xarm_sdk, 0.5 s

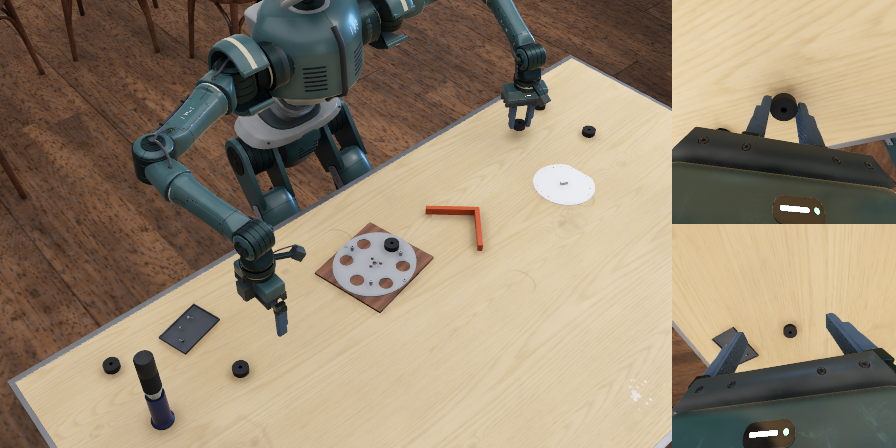R 480 -481 141, 0 0 -100, 100 0 0, 110. L 324 474 40, 0 0 -100, -51 -86 0, 35. Base. Camera 1399 -1004 1432, -56 43 -71, 63 77 -2
right.set_servo_cartesian([479.8, -480.6, 141.1, 180.0, 0.0, 90.1])
right.set_gripper_position(850)
left.set_servo_cartesian([324.0, 474.1, 39.7, 179.9, 0.0, -30.4])
left.set_gripper_position(269)
base.move(0.0, 0.0, 0.0)

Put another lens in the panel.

right.set_servo_cartesian([479.7, -480.3, 141.3, 179.9, 0.0, 90.1])
left.set_servo_cartesian([342.8, 408.3, 73.2, 179.9, 0.0, -31.0])
left.set_gripper_position(9)
base.move(-0.1, -0.2, 0.0)
